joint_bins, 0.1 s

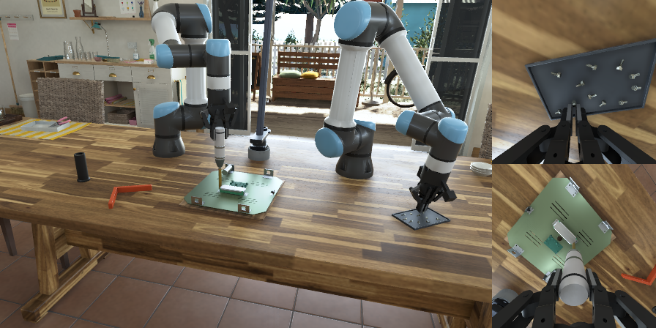R joints 32 3 105 108 90 -11, 408 -45 989, 1 0 -100, 68 -73 1, 35. L joints -53 6 135 130 95 154, 358 631 790, -18 -9 -98, 44 -90 0, 4. Camera 1522 347 1338, -90 -24 -37, -26 96 1

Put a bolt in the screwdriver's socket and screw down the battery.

128 128 128 128 128 128 68 128 128 128 128 128 128 19
